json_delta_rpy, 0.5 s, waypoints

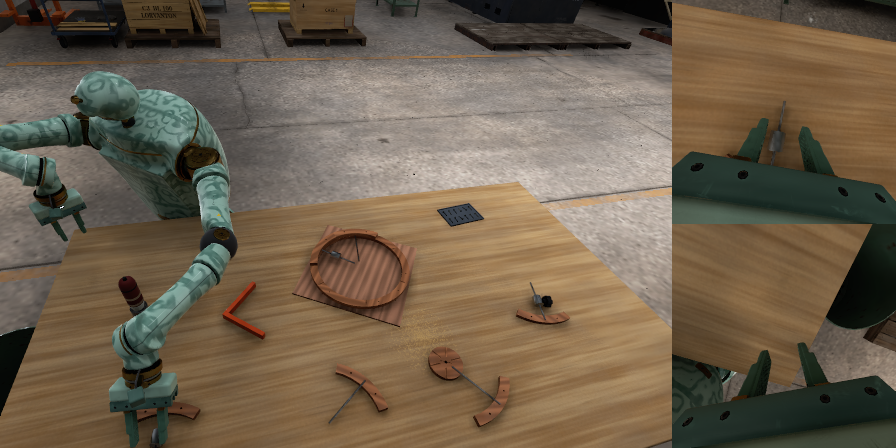R 464 3 870, 0 -1 -100, 95 -31 0, 38. L 763 565 808, 50 31 -81, 52 -85 -1, 44. Base. Camera 865 965 1631, -70 -27 -66, -42 91 6

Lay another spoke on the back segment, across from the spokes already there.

{"right": {"position": {"x": 0.0, "y": -0.1, "z": 0.0}}, "left": {"position": {"x": -7.1, "y": 0.3, "z": -31.0}, "rotation": {"roll": -0.4, "pitch": -0.2, "yaw": -0.2}}, "base": {"forward": 0.1, "left": -0.2, "turn_left": 0.0}}
